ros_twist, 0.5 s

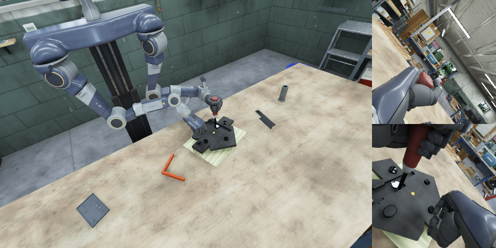R 334 261 105, -1 1 -100, 87 49 -1, 1, tips 18 35 107, 19 59 108, 6 43 74, -10 41 65, -21 39 60. L 353 341 249, 63 -77 11, -76 -64 -10, 0, tips 36 -63 102, 19 -34 73, 5 -33 72, -9 -29 67, -21 -29 65. Base. Camera 941 -76 829, -67 30 -68, 50 86 -12

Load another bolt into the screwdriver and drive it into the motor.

right_twist: {linear: {x: 0.000, y: 0.000, z: 0.000}, angular: {x: 0.00, y: 0.00, z: 0.00}}
right_gripper: {position: 0.000}
right_thumb: {thumb_x: 0.000, thumb_y: 0.000, thumb_z: 0.000}
right_index: {index_x: 0.000, index_y: 0.000, index_z: 0.000}
right_middle: {middle_x: 0.000, middle_y: 0.000, middle_z: 0.000}
right_ring: {ring_x: 0.000, ring_y: 0.000, ring_z: 0.000}
right_little: {little_x: 0.000, little_y: 0.000, little_z: 0.000}
left_twist: {linear: {x: -0.002, y: -0.001, z: -0.001}, angular: {x: 0.00, y: 0.00, z: 0.00}}
left_gripper: {position: 0.001}
left_thumb: {thumb_x: 0.000, thumb_y: 0.000, thumb_z: 0.000}
left_index: {index_x: 0.000, index_y: 0.000, index_z: 0.000}
left_middle: {middle_x: 0.000, middle_y: 0.000, middle_z: 0.000}
left_ring: {ring_x: 0.000, ring_y: 0.000, ring_z: 0.000}
left_little: {little_x: 0.000, little_y: 0.000, little_z: 0.000}
cmd_vel: {linear: {x: 0.000, y: 0.000}, angular: {z: 0.000}}
